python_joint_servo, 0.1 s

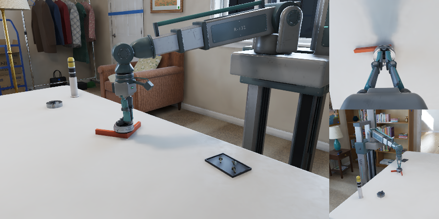R joints 29 79 70 70 1 -81 -144, 558 -279 76, -2 4 -100, 91 41 0, 7. Torso joints 688. Base. Camera 1106 475 405, -66 -68 -31, -72 70 0
arm.servo_j([0.511, 1.377, 0.070, 0.070, 0.026, -1.414, -2.513])
arm.gripper.move(0.007)
torso.move(0.688)
base.move(0.000, 0.000, 0.000)

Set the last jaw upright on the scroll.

arm.servo_j([0.513, 1.376, 0.070, 0.070, 0.025, -1.414, -2.524])
arm.gripper.move(0.000)
